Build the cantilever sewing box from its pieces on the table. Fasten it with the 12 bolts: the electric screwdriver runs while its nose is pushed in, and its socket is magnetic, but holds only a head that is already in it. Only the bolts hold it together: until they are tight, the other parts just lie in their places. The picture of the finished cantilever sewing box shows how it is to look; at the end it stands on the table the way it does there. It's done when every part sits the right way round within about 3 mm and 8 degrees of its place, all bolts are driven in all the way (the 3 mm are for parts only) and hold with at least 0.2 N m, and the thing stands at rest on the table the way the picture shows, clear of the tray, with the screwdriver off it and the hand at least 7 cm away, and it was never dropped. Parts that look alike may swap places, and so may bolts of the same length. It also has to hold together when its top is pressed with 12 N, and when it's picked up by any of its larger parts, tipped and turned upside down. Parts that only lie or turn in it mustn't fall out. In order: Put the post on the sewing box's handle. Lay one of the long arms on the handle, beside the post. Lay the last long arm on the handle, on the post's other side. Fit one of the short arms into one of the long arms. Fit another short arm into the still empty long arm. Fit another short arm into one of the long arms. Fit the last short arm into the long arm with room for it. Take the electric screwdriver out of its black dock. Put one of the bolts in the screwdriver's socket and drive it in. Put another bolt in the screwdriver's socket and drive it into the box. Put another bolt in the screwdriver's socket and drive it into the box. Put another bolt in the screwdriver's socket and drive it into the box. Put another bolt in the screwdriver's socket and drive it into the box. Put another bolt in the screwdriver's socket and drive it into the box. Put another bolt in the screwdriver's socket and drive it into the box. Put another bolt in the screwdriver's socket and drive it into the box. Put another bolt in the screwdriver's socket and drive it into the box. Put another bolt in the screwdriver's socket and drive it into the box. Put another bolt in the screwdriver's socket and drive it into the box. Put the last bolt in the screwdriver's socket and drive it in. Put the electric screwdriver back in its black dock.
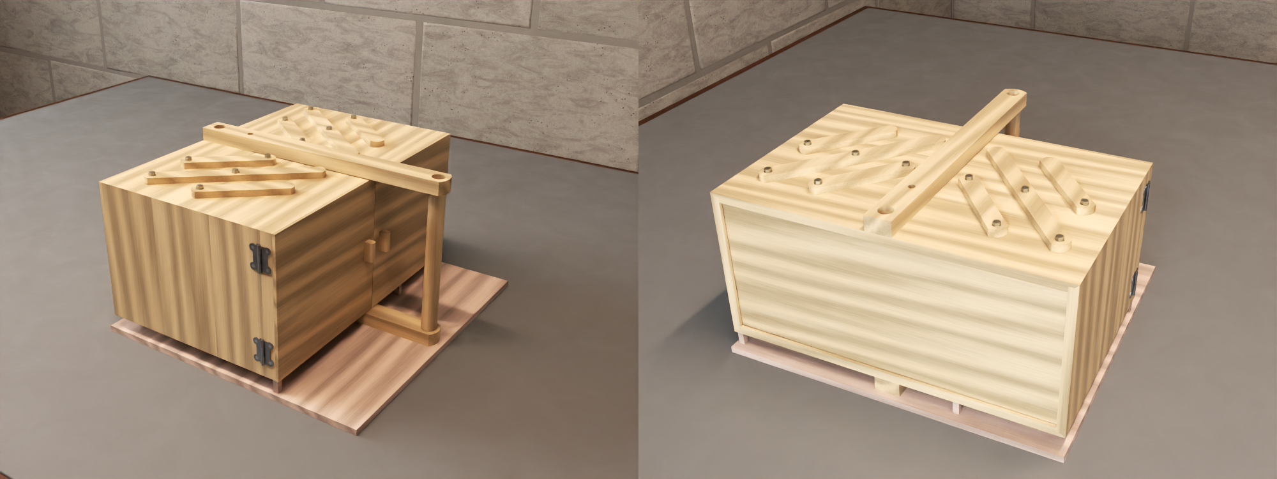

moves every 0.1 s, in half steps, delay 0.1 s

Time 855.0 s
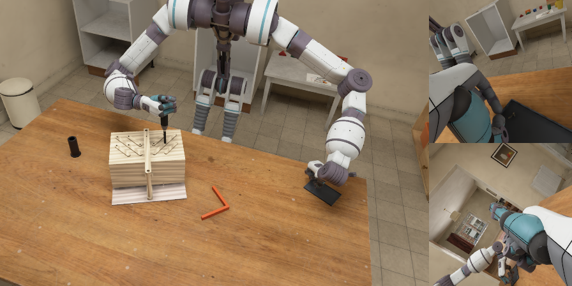C541 R485694532595497531531499405000t584618599i532546575m507544571e394732645 L642779514508599513526511404000t524454634i527430636m509446593e674682572

L514520510
L511522509
L509520508
L504516505
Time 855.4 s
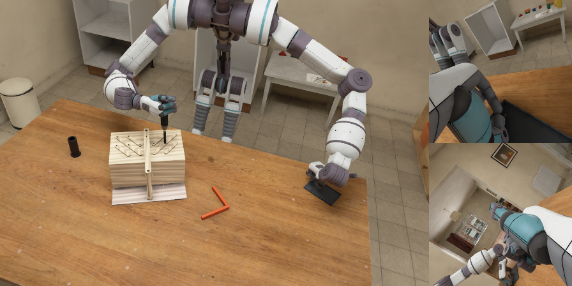C541 R486694532595497531531499405000t584618599i532546575m507544571e394732645 L645784516508599513526511404000t524454634i527430636m509446593e674682573

L500510500
L499508498
hold
Lt500501501
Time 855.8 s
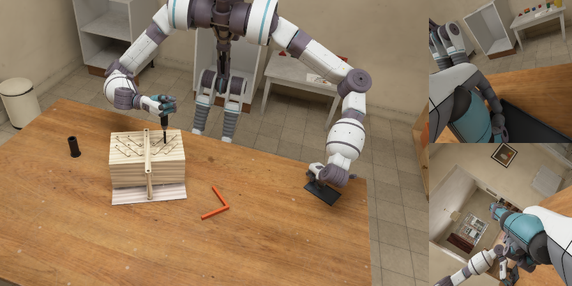C541 R485694532595497531531499405000t584618599i532546575m507544571e394732645 L645785516508599513526510404000t524453632i527430636m509446593e674682573

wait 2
Lt500502502
Lt500499502i501503500
Lt500497501i501505500
hold
Lt500500501i500501500
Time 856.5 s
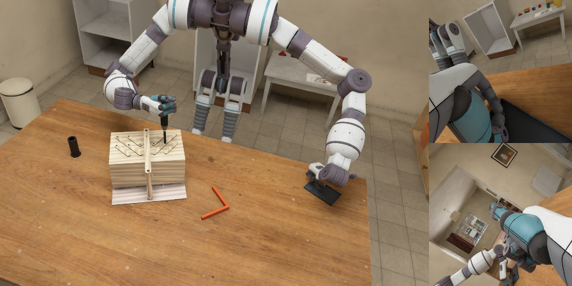C541 R485694532595497531531499405000t584618599i532546575m507544571e394732645 L645785516508599513526510404000t524451633i528432636m509446593e674682573

Lt500499500i500502499m500500499
Lt500498499i500504498m500500496
L498504501t500497499
L498502501i501504498m500500496
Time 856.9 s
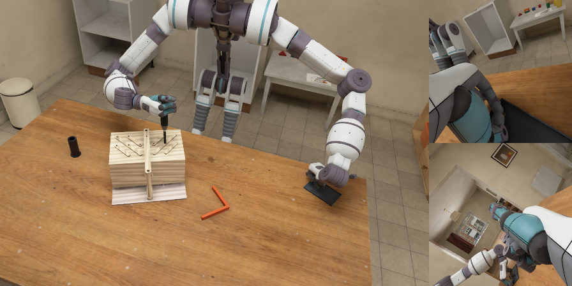C541 R485694532595497531531499405000t584618599i532546575m507544571e394732645 L645785516508599513526510404000t524451632i528434636m509446592e674682573

L499496498m500500496
L499490498m500500496
L499482498m500500496
L500478500m500500496
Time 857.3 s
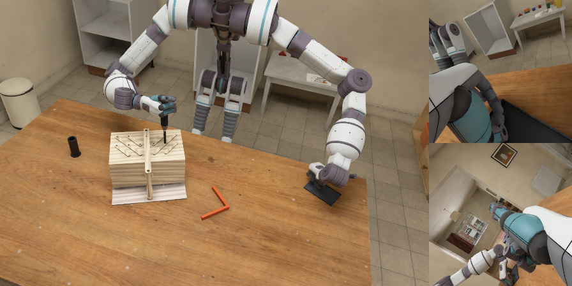C541 R486694532595497531531499405000t584618599i532546575m507544571e394732645 L645784516508599513526510404000t524450633i528435635m509446586e674682573

L500482500
L498490501m500499498
hold
L499502498
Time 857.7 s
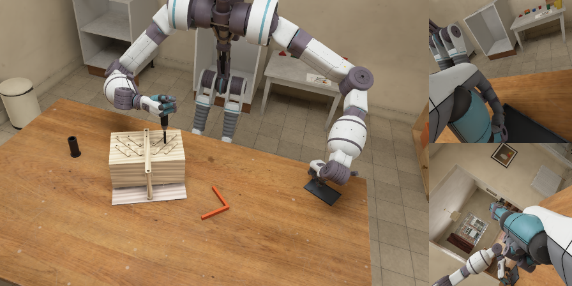C541 R485694532595497531531499405000t584618599i532546575m507544571e394732645 L645780516508599513526510404000t524450633i528435635m509446582e675680574

hold
hold
L500500500
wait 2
Lt501497499
hold
L498500499
L488502495498498501500
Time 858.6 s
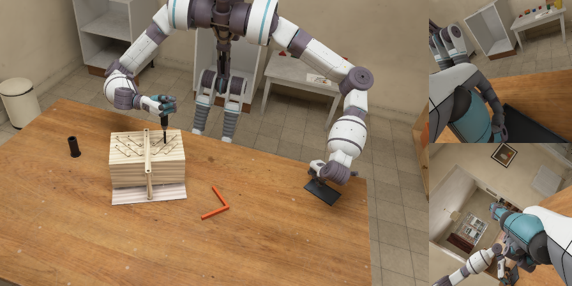C541 R485694532595497531531499405000t584618599i532546575m507544571e394732645 L645780516508599513526511404000t524450633i528434635m509445582e675680573

L477502492498494501500
L456504486498488501500
L437504479496484501500
L417506475496480501500e482522482
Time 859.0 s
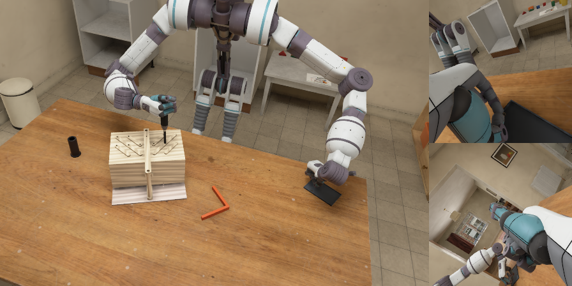C541 R486694532595497531531499405000t584618599i532546575m507544571e394732645 L640781515507599512530509405000t524450633i528434635m509445582e674682573

L406508472494476502500
L401506472497472503500
L401502472497470503500
L402500474497470505500
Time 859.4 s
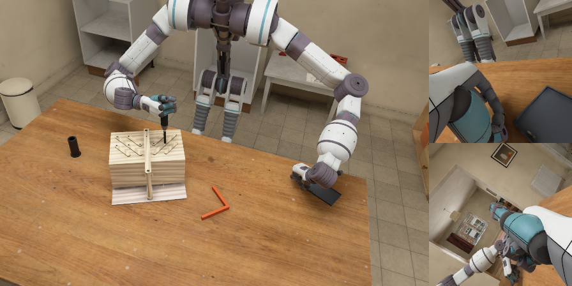C541 R485694532595497531531499405000t584618599i532546575m507544571e394732645 L622782509504599510545507411000t524450633i528434635m509445582e670687569

L400498474500470506500
L401492476500468508500
L401488476502466508500e479520487
L403484477504464507500
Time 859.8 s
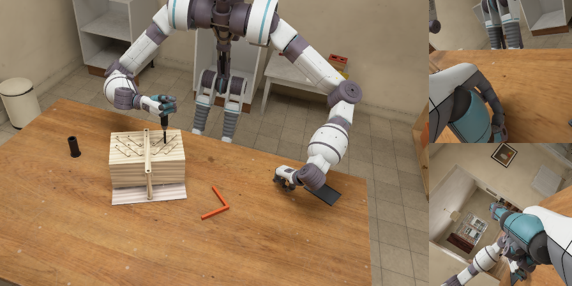C541 R485694532595497531531499405000t584618599i532546575m507544571e394732645 L601781504499599510563508423000t524450633i528434635m509445582e664694566

L404482479507464508500
L409480482507466510500
L415476482510466512500
L419472483512464513500
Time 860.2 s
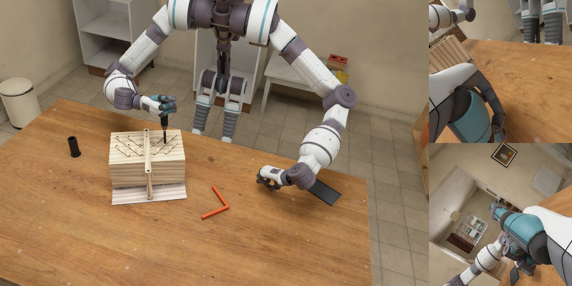C541 R485694532595497531531499405000t584618599i532546575m507544571e394732645 L581777500492599514580515441000t524450633i528434635m509445582e660699563

L423474486514464512500e489514499
L429472488514466512500
L436470488517466514500
L445470490519468515500
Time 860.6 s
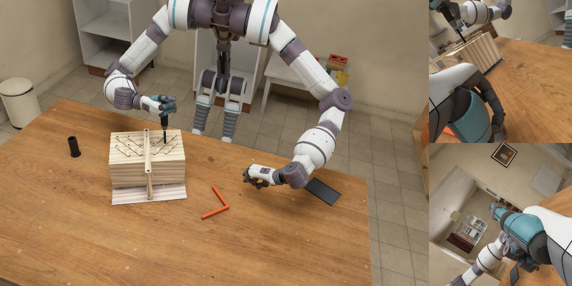C541 R485694532595497531531499405000t584618599i532546575m507544571e394732645 L564771497481596520590526464000t524450633i528434635m509445582e657702562

R499506498 L448468489519468515500i500502499
R499502498 L452468487519470515500
R499496498 L453468489521470514500
R505488496501498498500 L459468488521470514500t501497498
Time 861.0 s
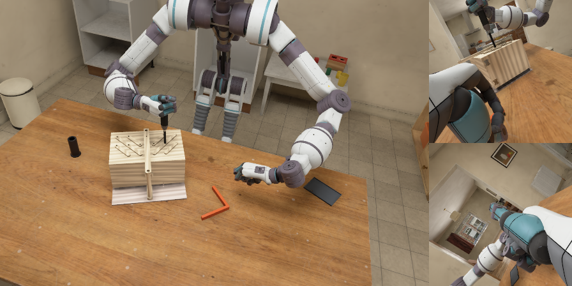C541 R486694532595497531531499405000t584618599i532546575m507544571e394732645 L552764495466590527592538489000t524450633i528434635m509445582e655705563

R513480494 L467466487523472514500i500503499
R528470487499494498500 L472466490524474516500t501496498m500500499e504506511
R545466482499492498500e511496446 L474464491524474518500m500499498
R565468472500488500500 L478468490524474518500
